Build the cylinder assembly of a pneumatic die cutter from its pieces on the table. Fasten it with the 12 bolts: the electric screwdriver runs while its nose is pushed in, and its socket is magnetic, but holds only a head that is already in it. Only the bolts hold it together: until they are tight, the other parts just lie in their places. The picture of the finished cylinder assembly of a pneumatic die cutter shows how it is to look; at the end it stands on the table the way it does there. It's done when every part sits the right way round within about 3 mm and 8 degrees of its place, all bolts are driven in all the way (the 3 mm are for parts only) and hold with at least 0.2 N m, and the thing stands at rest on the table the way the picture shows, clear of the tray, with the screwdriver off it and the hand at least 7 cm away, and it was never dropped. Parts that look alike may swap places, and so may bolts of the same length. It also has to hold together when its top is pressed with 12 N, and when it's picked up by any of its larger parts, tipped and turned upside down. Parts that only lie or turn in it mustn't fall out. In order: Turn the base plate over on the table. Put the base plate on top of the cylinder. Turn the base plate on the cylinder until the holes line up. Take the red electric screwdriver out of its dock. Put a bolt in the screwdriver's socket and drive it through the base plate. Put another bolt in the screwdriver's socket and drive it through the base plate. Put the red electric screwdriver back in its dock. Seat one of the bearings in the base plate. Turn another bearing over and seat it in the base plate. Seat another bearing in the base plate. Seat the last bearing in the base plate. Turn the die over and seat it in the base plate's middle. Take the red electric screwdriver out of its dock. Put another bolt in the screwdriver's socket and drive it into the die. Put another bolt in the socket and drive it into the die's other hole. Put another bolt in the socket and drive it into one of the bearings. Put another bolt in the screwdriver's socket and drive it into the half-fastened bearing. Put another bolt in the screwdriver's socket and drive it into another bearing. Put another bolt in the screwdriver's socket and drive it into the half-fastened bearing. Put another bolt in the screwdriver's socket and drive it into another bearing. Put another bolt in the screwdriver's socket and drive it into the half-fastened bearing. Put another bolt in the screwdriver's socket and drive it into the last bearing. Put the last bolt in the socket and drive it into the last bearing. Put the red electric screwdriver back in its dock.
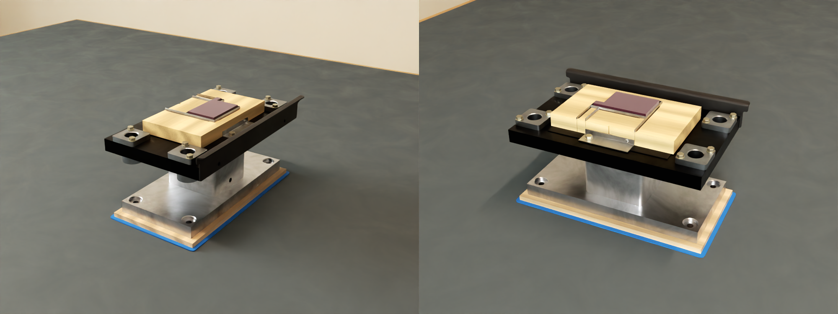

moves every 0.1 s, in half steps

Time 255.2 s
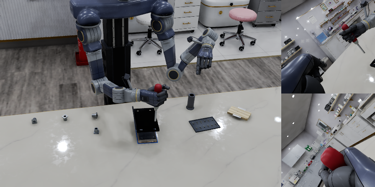C535 R538708563589491545544492411000t535561604i520535571m506535568r490532563l478531561e449747628 L579712610485587452526550583072t515513623i515398625m506455577r489459571l479461568e556743663

Rm500509491 Lr501500498l500500492
Lr500500498
hold
Rr500510492 Lr500500498l500500499
hold
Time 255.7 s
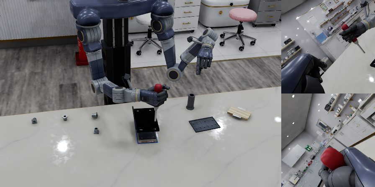C535 R538708563589491545544492411000t535561604i520535571m506536568r491532563l478531561e449747628 L579712610485587452526550583070t515512623i515398625m506456574r490460567l479461560e556743663

Lr500500499
hold
hold
Rm499508491
hold
hold
Rl500509484
hold
hold
hold
Rm500508491
hold
Rr499509492
hold
Rm501508491
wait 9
Rm500509491
hold
hold
hold
hold
hold
hold
R500494506499498501500
R501488513499492501500m499508491
R501480518500488500500e496496482
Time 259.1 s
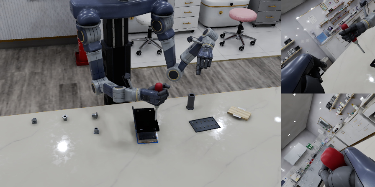C535 R538706565587492548548492412000t535561604i520535571m505536569r491532563l478531561e449747627 L579712610485587452526550583070t515512623i515398625m506456574r490460566l479461560e556743663

R503476525500484500500
R501474533499478501500e490494470
R498472541499474501500e485494465
R493474541500472500500m500508490e480492463
